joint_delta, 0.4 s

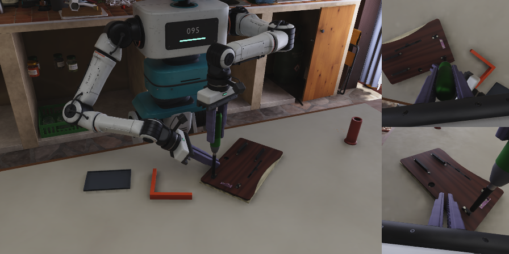R joints 13 38 -36 111 -106 52 -45, 413 -31 32, 21 79 -57, 97 -26 0, 8. L joints 95 -1 -90 72 -85 92 93, 465 -65 181, 0 0 -100, 34 -94 0, 32. Torso joints 337. Base. Camera 1269 -531 774, -77 37 -52, 42 91 2

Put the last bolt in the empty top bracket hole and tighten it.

R500500498498497502500501 L501500501499501501500468 B500500500
